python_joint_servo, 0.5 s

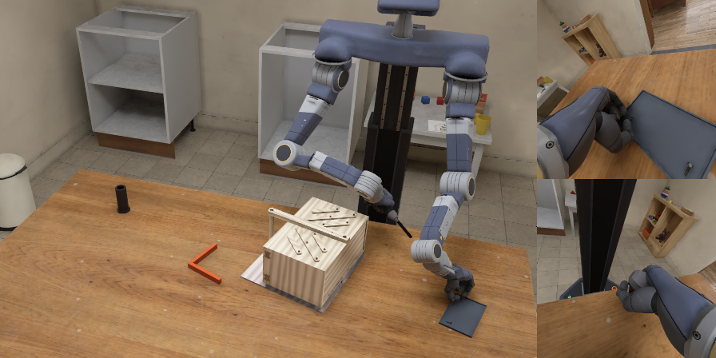R joints 24 36 -90 89 78 -94 -70, 211 -9 91, -21 -21 -95, -79 62 4, 0, tips 35 64 103, 20 38 67, 5 37 67, -9 33 63, -22 31 60. L joints 9 36 -32 43 -11 -106 151, 478 302 9, 9 18 -98, 71 -70 -6, 1, tips 18 -35 106, 18 -60 107, 7 -43 72, -10 -40 65, -21 -39 58. Torso joints 652. Base. Camera 1864 79 1230, -81 -23 -53, -28 96 2
right.servo_j([0.422, 0.631, -1.570, 1.547, 1.356, -1.645, -1.224])
right.gripper.move(0.000)
right.move_thumb(0.035, 0.064, 0.103)
right.move_index(0.020, 0.038, 0.067)
right.move_middle(0.005, 0.037, 0.067)
right.move_ring(-0.009, 0.033, 0.063)
right.move_little(-0.022, 0.031, 0.060)
left.servo_j([0.159, 0.627, -0.553, 0.757, -0.192, -1.844, 2.637])
left.gripper.move(0.001)
left.move_thumb(0.018, -0.035, 0.106)
left.move_index(0.018, -0.060, 0.107)
left.move_middle(0.007, -0.043, 0.072)
left.move_ring(-0.010, -0.040, 0.065)
left.move_little(-0.021, -0.039, 0.058)
torso.move(0.652)
base.move(0.000, 0.000, 0.000)

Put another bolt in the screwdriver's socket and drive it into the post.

right.servo_j([0.424, 0.632, -1.570, 1.551, 1.355, -1.644, -1.226])
right.move_thumb(0.034, 0.064, 0.102)
right.move_index(0.020, 0.045, 0.059)
right.move_middle(0.005, 0.044, 0.060)
right.move_ring(-0.010, 0.043, 0.054)
right.move_little(-0.023, 0.041, 0.046)
left.servo_j([0.141, 0.634, -0.545, 0.698, -0.185, -1.797, 2.653])
left.gripper.move(0.003)
left.move_thumb(0.017, -0.034, 0.106)
left.move_index(0.018, -0.061, 0.108)
left.move_middle(0.007, -0.043, 0.073)
left.move_ring(-0.010, -0.040, 0.066)
left.move_little(-0.021, -0.039, 0.060)
